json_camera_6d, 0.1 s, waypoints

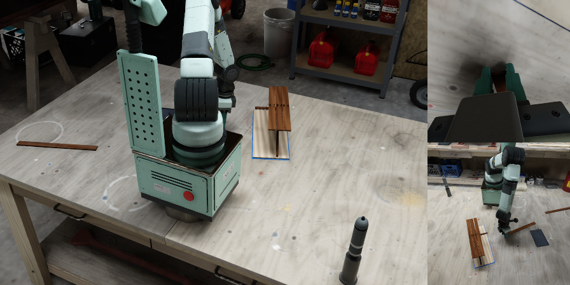R 27 -75 1758, -9 82 56, 13 57 -81, 24. Camera 1003, -1 -81 -58
{"arm": {"position": [0.027, -0.075, 1.758], "rotation": [0.987, 0.001, 0.159, 0.130, 0.570, -0.811], "gripper": 0.024}}

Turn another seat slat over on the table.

{"arm": {"position": [0.029, -0.052, 1.773], "rotation": [0.992, -0.083, 0.097, 0.127, 0.570, -0.812], "gripper": 0.000}}
